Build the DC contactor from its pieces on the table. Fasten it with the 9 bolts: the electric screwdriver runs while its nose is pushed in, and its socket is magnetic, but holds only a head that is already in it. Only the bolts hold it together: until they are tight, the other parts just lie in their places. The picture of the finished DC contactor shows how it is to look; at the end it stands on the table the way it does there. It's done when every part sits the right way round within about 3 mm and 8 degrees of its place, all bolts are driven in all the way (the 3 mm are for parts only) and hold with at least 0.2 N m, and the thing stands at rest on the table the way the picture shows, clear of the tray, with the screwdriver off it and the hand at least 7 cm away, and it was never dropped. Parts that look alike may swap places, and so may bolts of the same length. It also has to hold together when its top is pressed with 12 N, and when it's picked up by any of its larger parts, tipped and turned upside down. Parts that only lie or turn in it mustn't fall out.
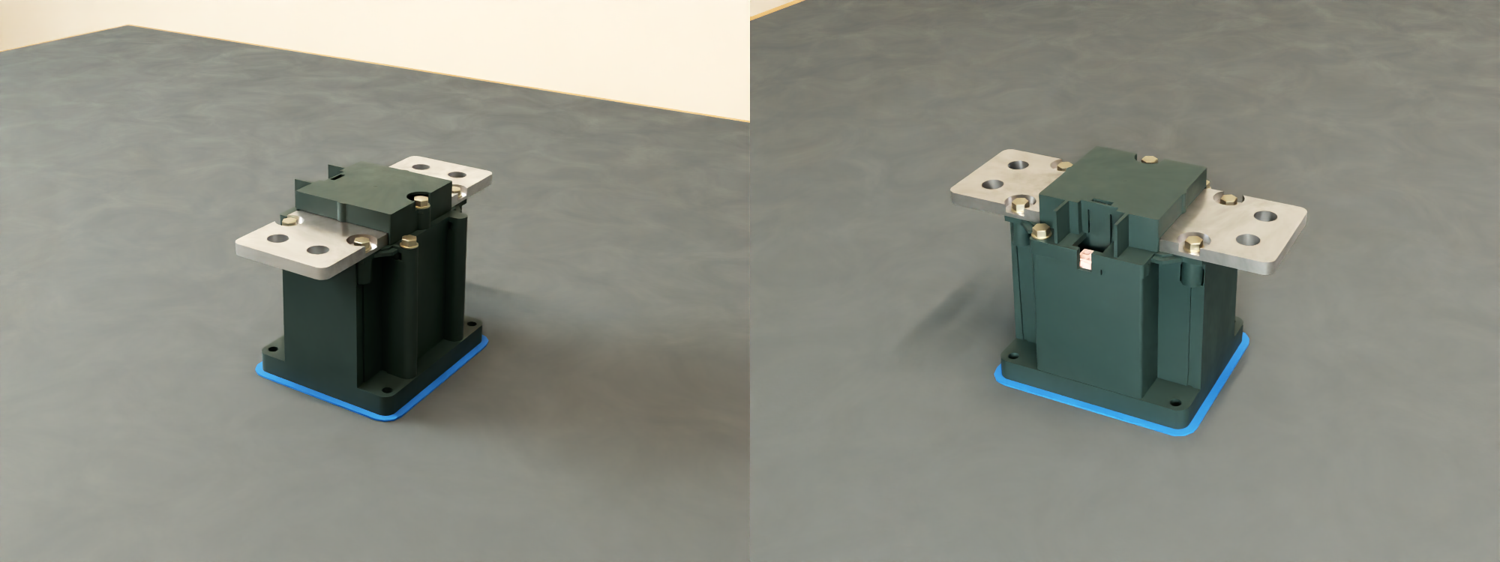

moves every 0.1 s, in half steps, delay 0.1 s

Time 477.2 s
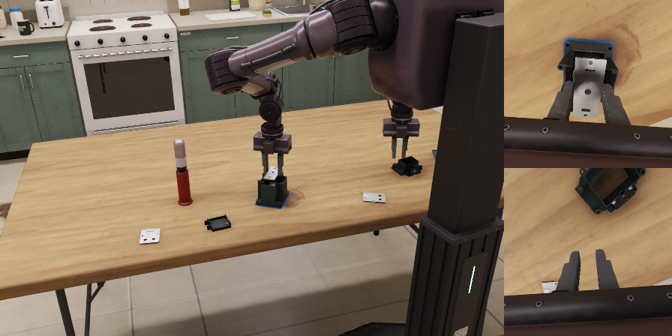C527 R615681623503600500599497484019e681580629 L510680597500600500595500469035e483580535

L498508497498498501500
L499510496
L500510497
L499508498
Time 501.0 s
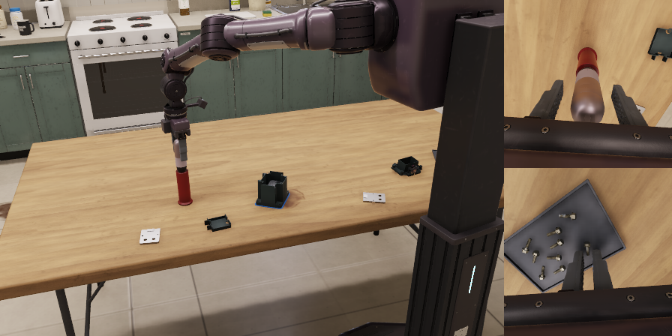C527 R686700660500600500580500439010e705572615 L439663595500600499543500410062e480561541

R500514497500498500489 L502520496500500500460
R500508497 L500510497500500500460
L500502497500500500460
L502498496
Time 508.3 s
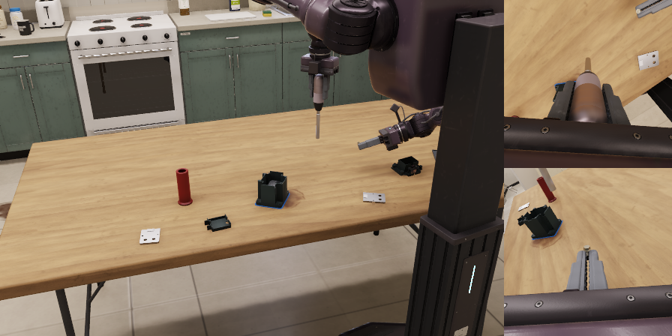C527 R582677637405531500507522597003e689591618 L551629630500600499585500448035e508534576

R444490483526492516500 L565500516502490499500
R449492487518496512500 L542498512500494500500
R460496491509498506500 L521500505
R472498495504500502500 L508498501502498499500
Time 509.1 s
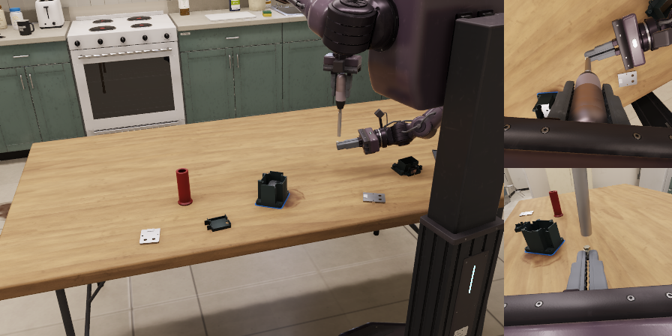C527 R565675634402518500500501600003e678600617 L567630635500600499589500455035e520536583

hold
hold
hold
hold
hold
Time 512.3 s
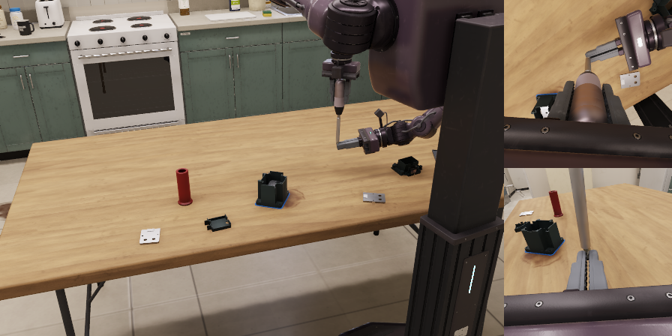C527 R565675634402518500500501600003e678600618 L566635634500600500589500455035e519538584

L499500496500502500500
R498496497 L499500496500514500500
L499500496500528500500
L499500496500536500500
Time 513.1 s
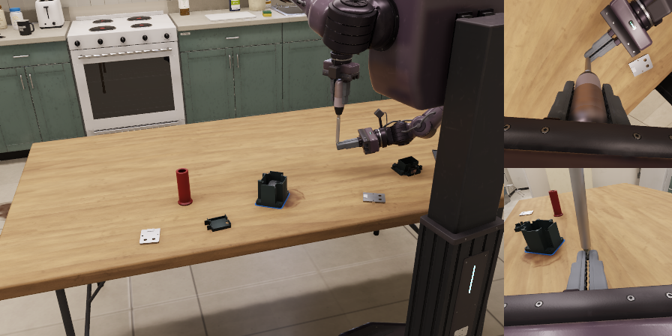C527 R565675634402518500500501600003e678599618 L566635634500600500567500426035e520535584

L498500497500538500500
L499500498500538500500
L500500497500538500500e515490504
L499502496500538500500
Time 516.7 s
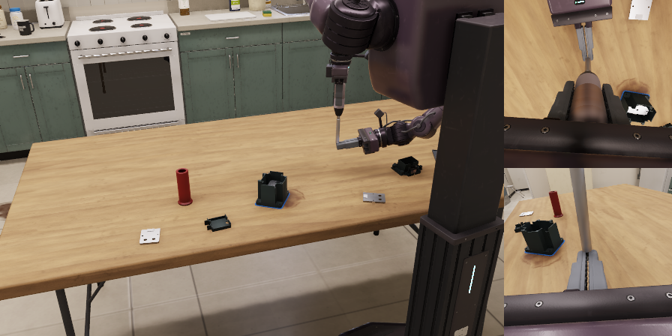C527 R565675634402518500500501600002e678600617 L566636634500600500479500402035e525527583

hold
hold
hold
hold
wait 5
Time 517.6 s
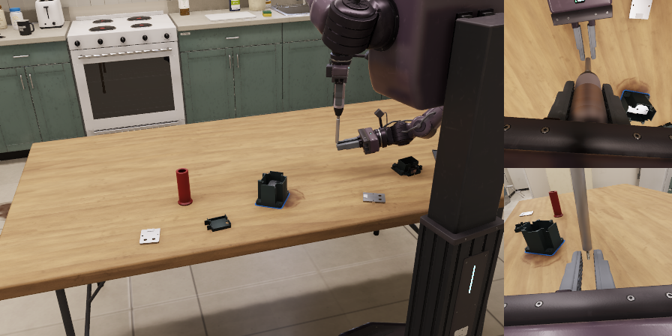C527 R565675634402518500500501600014e678600617 L565636634499600500479500402035e526527583

hold
hold
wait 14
R503498498
R510500498
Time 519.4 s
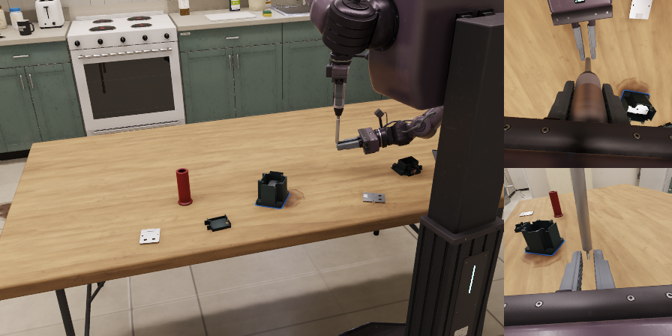C527 R565675634402518500500501600014e678600617 L565636634499600500479500402035e526527583

R523500498
R536500499494500499497
R551498503484504494507 L495498493
R565498506473508489500 L486498488
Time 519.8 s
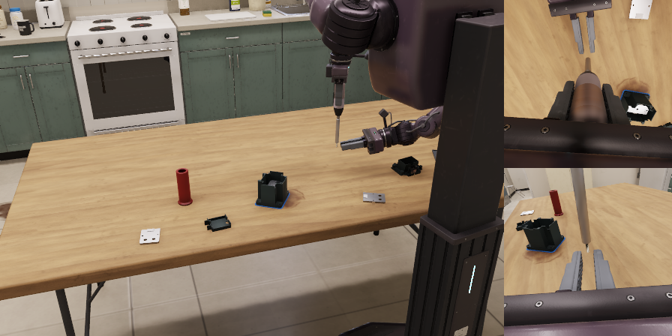C527 R570675635402518499500503600014e681598617 L565636634499600500479500402035e526527583

R571496511458514485500 L470498477
R572496516444518483500 L454498469
R573498520436522479500 L439498462
R572498523432528476500 L428500460
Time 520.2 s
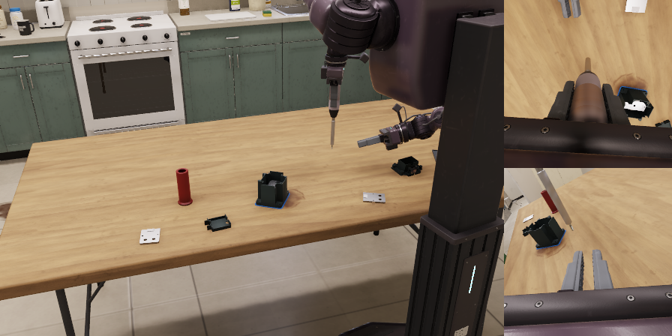C527 R586675637404528502512533593011e693590616 L560636631499600501479500402035e520526580

R573498525431532478500 L424500461e444502466
R573502525431534478500 L421500460e438514460
R573502525432538476500 L422502455e432524452
R575502523434542475500 L421504450
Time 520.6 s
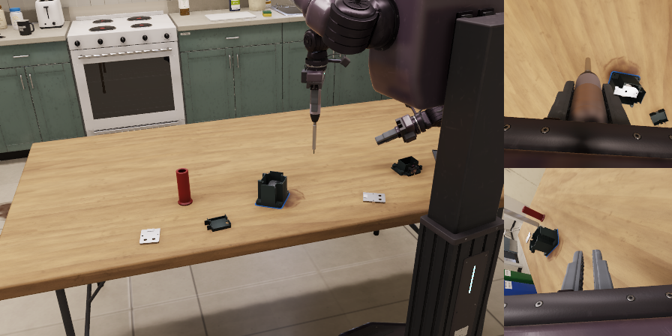C527 R602675643411546504539571558011e703580613 L543637623499600501479500402035e506526571

R575502521436544479500 L423502449e439524445
R577506517439548479500 L426502454498500501500
R579510518441552478500 L429504457e459520448
R580512520442554477500 L433506464500500500500
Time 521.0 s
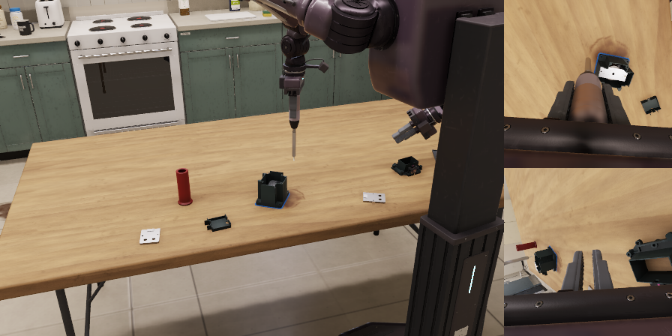C527 R620676648422563506563578501011e709572610 L526638613499600500479500402035e492530559

R581514522445556477500 L448510471e473520461
R580514524449560479500 L462510478
R581518522452562480500 L480510485e487522485
R580520520453564479500 L491510491
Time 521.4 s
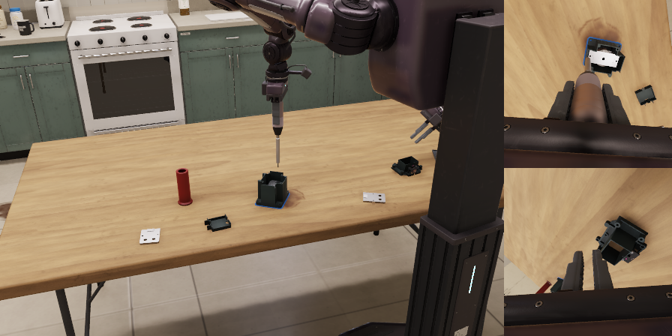C527 R638679653436577507561556443011e712567608 L514641607499600500479500402035e485534549

R579520518456566479500
R580518517462568480500
R577522517465568481500 L500498497
R574526515470566482500
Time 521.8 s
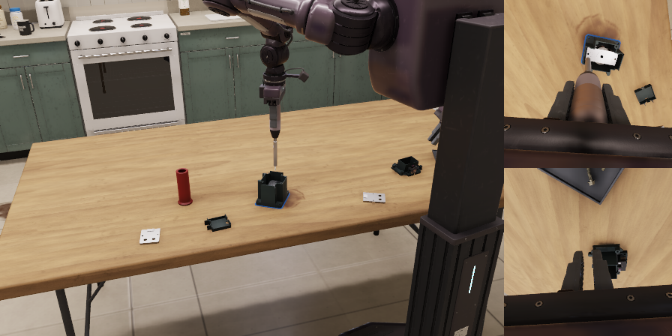C527 R656684658452588507527523406011e713566607 L512642606499600500479500402035e484537548

R561530514477556484500
R547534511482542488500e481520518
R530534508487528492500 Le500508503
R516530506494516495500
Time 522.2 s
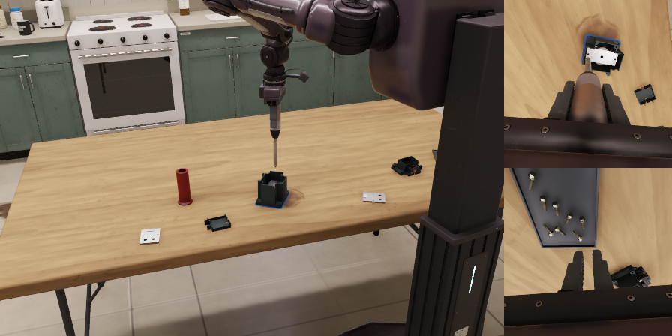C527 R670691661466594507486502401011e711569608 L512642606499600500479500402035e484537548

R506522498
R499514498
hold
hold
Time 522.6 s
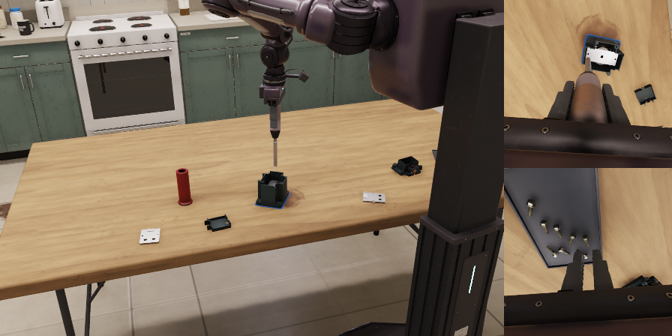C527 R672697662468595506479500402011e709572610 L512643606499600500479500402035e483538548

hold
R499498498
hold
R499498498500502500500
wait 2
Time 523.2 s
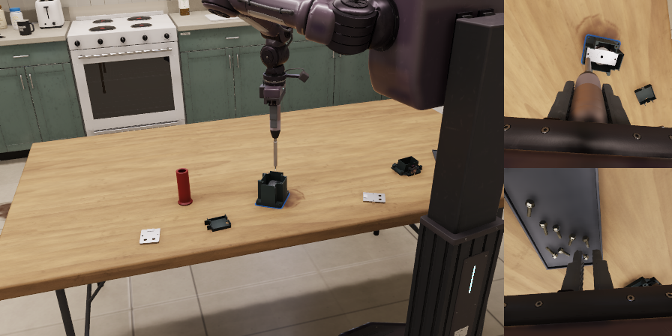C527 R672697662468595506479500402011e709573610 L512643606499600500479500402035e483538548

hold
hold
hold
hold
hold
hold
R500498497
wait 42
R498502497 L500502497
R496510498 L500506497
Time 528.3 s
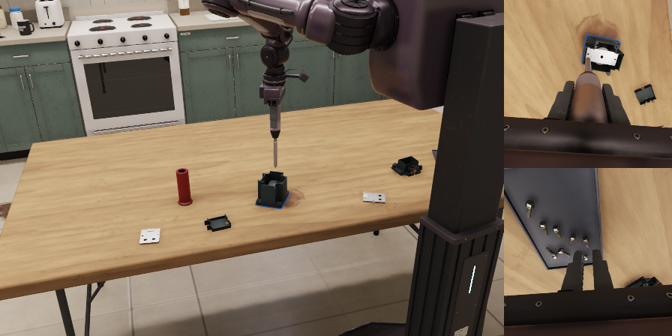C527 R672697662468595507479500402011e709573610 L512643606499600500479500402035e483538548

R496514498 L499512496
R496516498 L498514497
R496514498 L499514496
R496512498500498500489 L500514497
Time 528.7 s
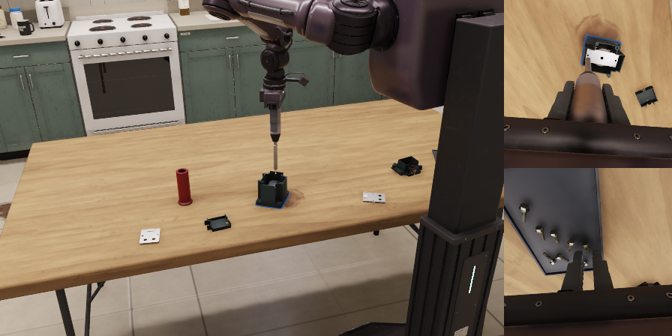C527 R671701662468595506479499402011e707575611 L512646606499600500479500402035e483539548

L500514497
L499512496
L499508496
R499500496 L499508496
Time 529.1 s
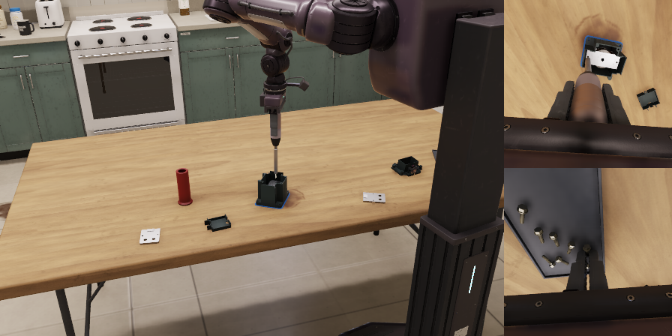C527 R671702662468595506479500402000e706576611 L513649606499600500479500402035e484541549

L500508497
L499506498
L499504498
L499504498
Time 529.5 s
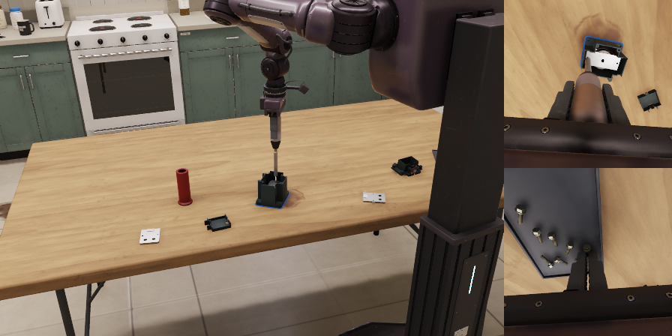C527 R671702662468595506479499402002e706577611 L513652606499600500479500402035e484542550

hold
L500500497
hold
hold
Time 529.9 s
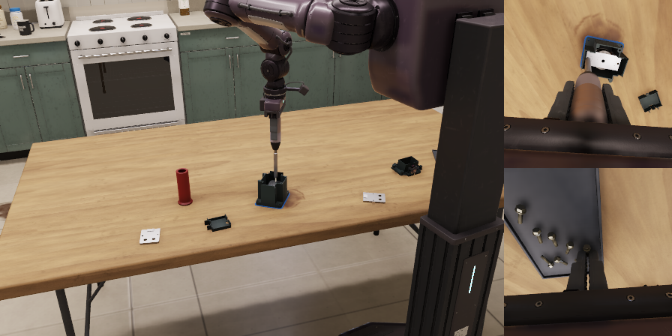C527 R671702662468595506479499402003e706577611 L513653606499600500479500402035e484543550

L500498497
L499500498
hold
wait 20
L500500497
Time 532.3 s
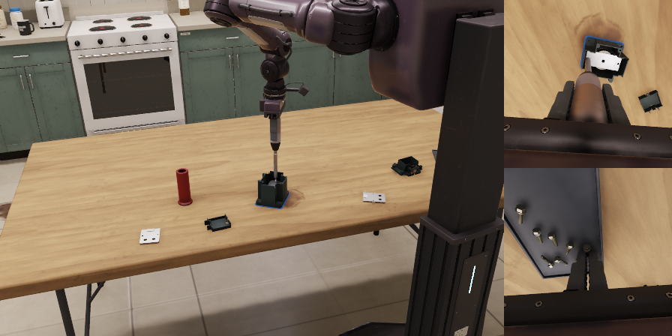C527 R671702662468595506479499402003e706577611 L512653606499600500479500402035e484543550

L500506497
L500514497
L500518497
L499518498
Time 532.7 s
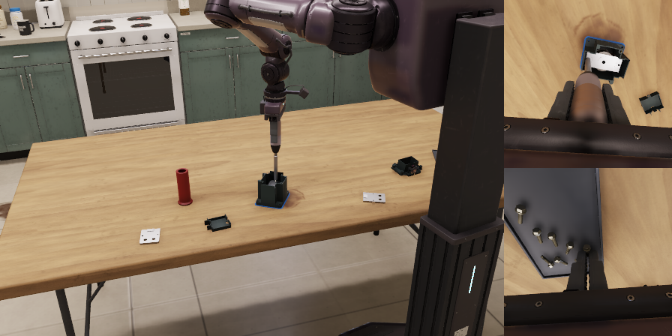C527 R671702662468595506479499402003e706577611 L513655606499600500479500402035e484544551

L499518498
L499516496
hold
hold
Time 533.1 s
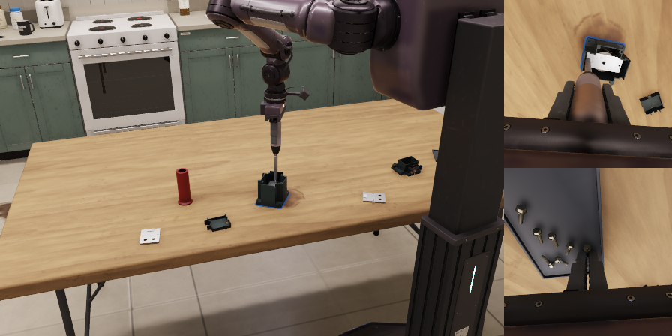C527 R671702662468594506479499402003e706577612 L513656606499600500479499402035e484545552

L498516497
hold
Le493534490
R499496498
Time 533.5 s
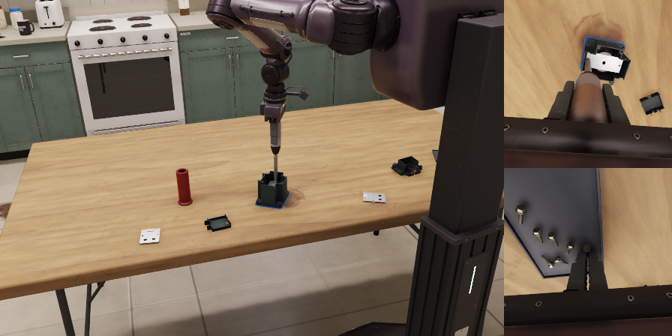C527 R671702662468595506479499402003e706577612 L513656606499600499479499402035e484545552

R500490500 L498512494
R497480502
R493470497503496500500e504478499 L499510496
R481462494506486501500
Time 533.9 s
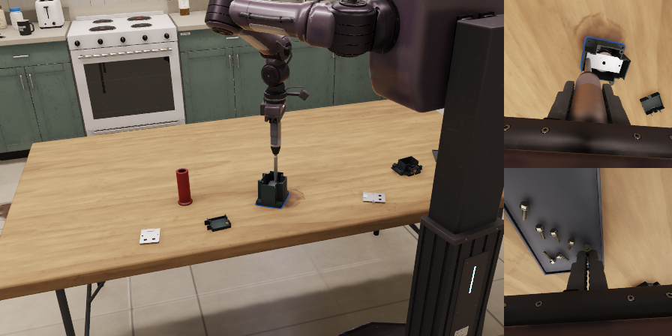C527 R671699662468595506480500402003e707576611 L513656606499600499479499402035e483549550

R469458490509474503500
R453462484516458509500 L499510496
R435468480522444511500 L499512496
R422476476528434512500
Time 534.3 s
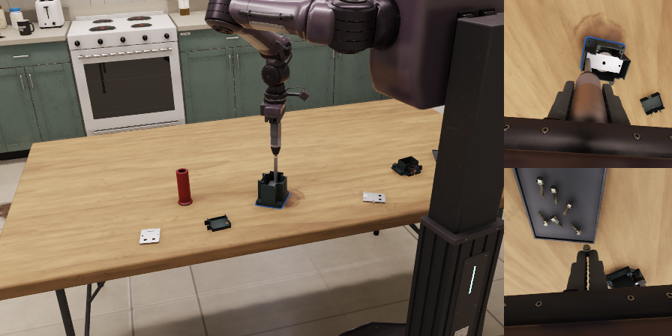C527 R662691660463592507505509401003e710570610 L513657606499600500479499402035e484548551

R416482474534428513500 L498510497
R411486474536426514500
R411488474539426514500 L499510496
R414486475542428515500 L499510496
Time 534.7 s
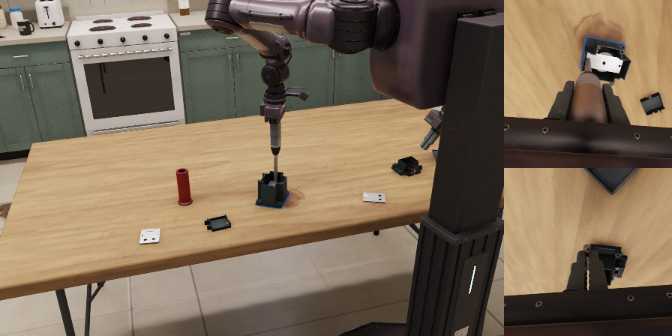C527 R644688655450587506554536424003e709570610 L513657606499600500479499402035e484548551

R417480472545430515500
R415478472547430516500
R416482474549434514500 L499510496
R413486473552436515500e477516519
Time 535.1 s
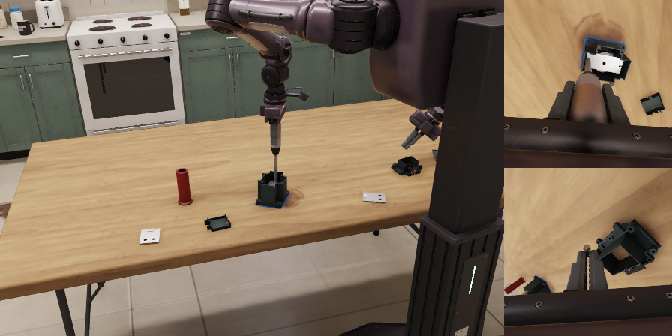C527 R625684649438578505576561478003e707572612 L513657606499600500479500402035e484548551

R414486475553436517500
R414484475556438517500 L498510497
R416486471559440518500
R418486470561444518500 L499510496
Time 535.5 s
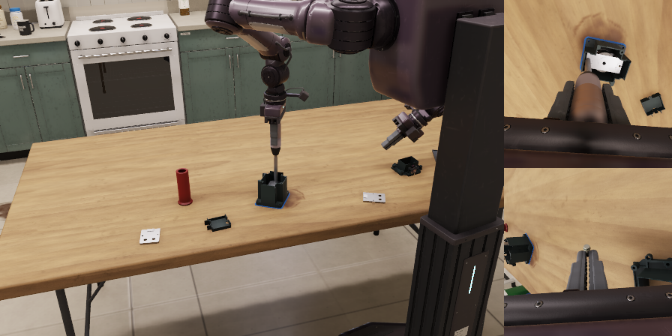C527 R606681644427568503563566541003e702576616 L513657606499600500479499402035e484548551

R417486468563446517500
R413484470563448517500
R410482475564450519500
R415484479560456516500 L499510496
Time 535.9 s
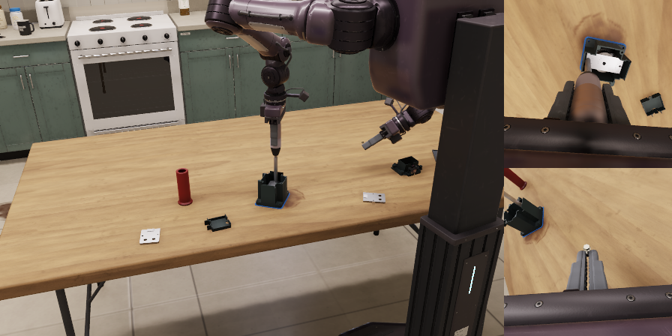C527 R586678638418557501529539587003e695582619 L513657606499600500479500402035e484548551

R425488479552464515500e449520521
R435490484540474511500
R446488489527484508500
R463492492517490503500
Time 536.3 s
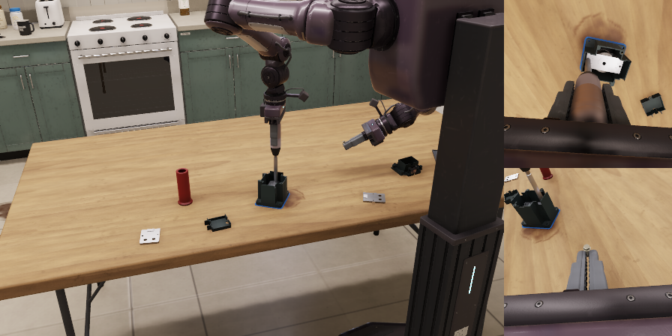C527 R570675635413549499503507600003e684587623 L513657606499600500479500402035e483548551

R477496494
R488498496501500502500
hold
R499498498500500500500
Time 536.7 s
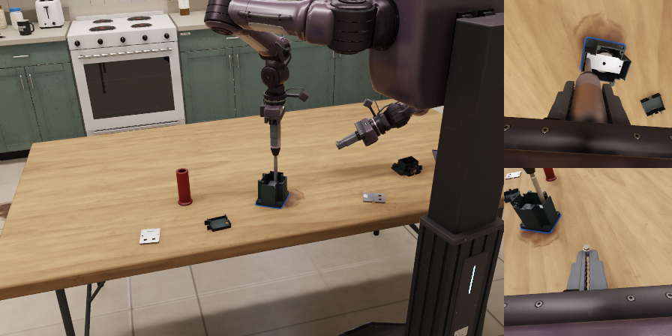C527 R566675634412548499500501600003e681588624 L513657606499600500479500402035e483548551

R500498500
hold
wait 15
L500508497
L499506498
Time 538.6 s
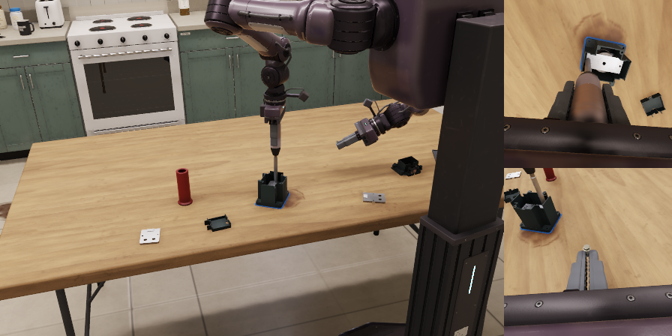C527 R566675634412548499500501600003e681588624 L513657606499600500479500402035e483548551

L500500497
L499490496
L501478494
L501464494
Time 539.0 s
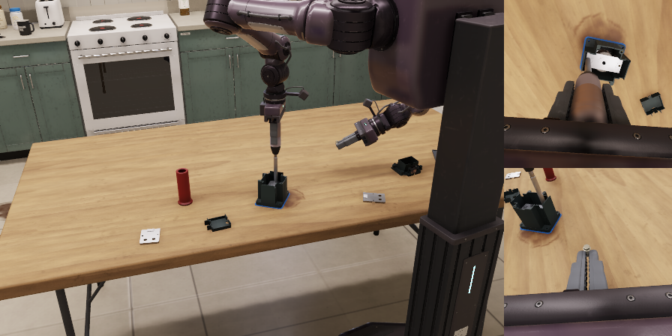C527 R565675634412548499500502600003e681588624 L512656606500600500479500402035e483548550

L510450500
L523448506
L540450519
L555454530
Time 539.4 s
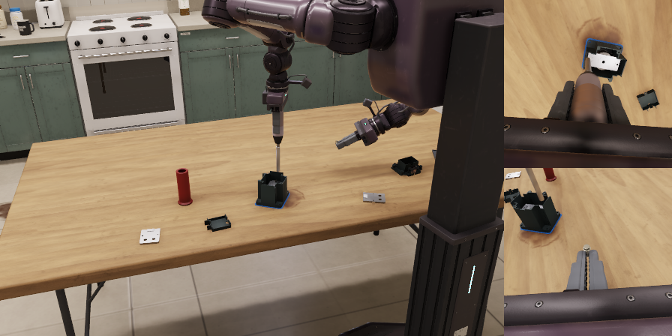C527 R565675634412548499500501600003e681588624 L516646607499600500479500402035e483544549

L571462538
L582472540
L589474540
L591472544e558484569
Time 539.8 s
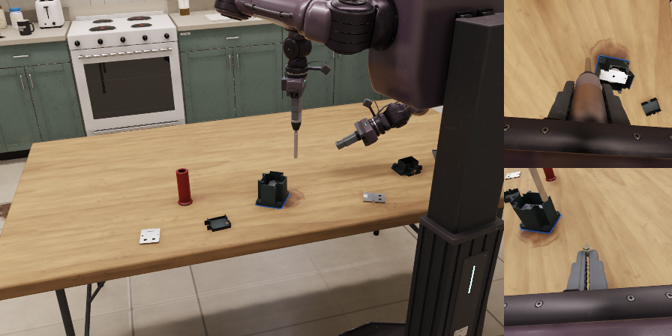C527 R565675634412548499500502600003e681588624 L532639615499600500479500402035e489542560

L590474545e569470567
L587474544
L581476543
L579478543e569494550
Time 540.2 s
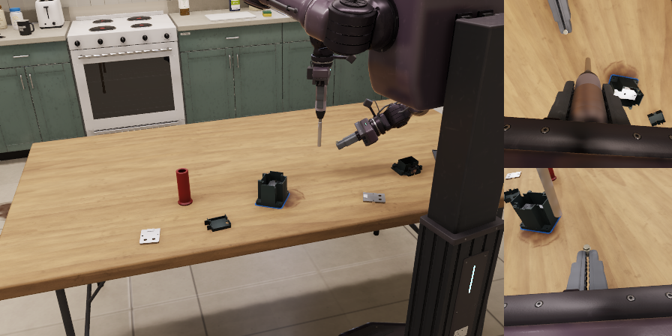C527 R566675634412548499500502600003e681588625 L552634626499600500479500402035e504537574

L566482535
L551484528e551490528
L530490515e539486517
L515492507
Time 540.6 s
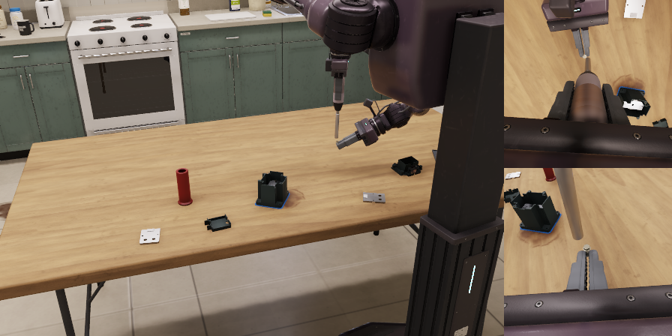C527 R566675634412548499500502600003e681588624 L566631633499600500479499402035e517536582

L504496499
Le507496503
hold
hold
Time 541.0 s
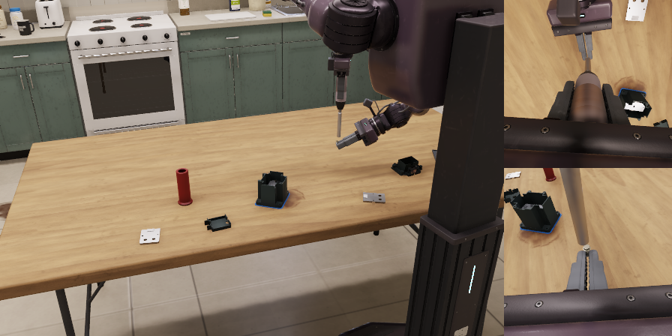C527 R566675634412548499500502600003e681588624 L567630634499600500479500402035e520534583

hold
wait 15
L498498497
L496502498
L494508499
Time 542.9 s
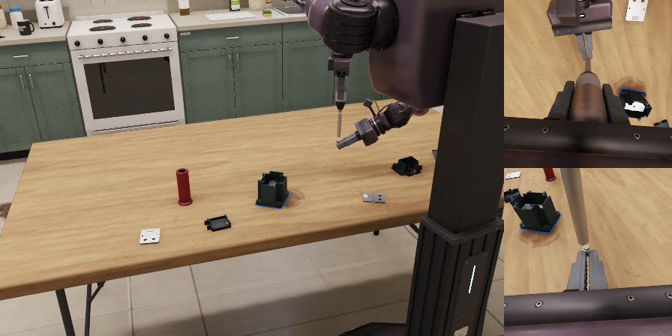C527 R566675634412548499500502600003e681588624 L567630634499600500479500402035e520534583

L493510497
L495508496
L496506498
L498504497
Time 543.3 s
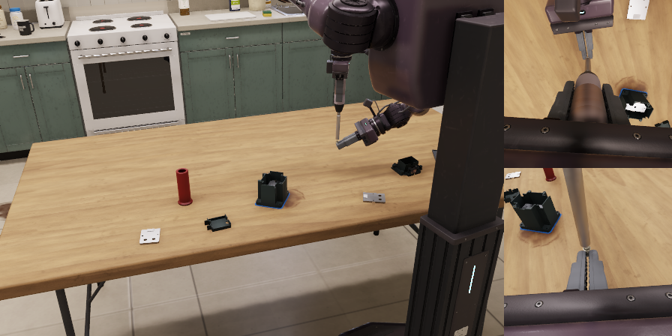C527 R566675634412548499500502600003e681588624 L566633634499600500479500402035e520535583

L500502497
L499500498
hold
hold
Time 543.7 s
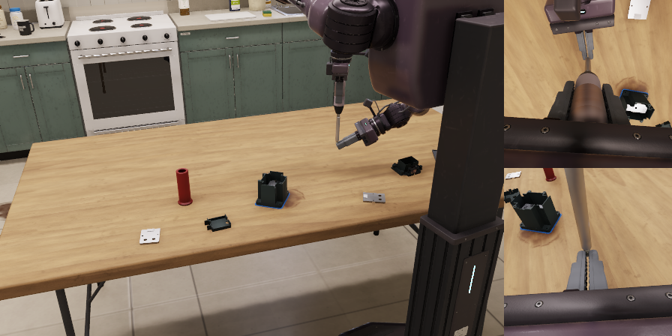C527 R566675634412548499500502600003e681588624 L566634634499600500479500402035e520536584

hold
L498496494
hold
L501496494
L502496496
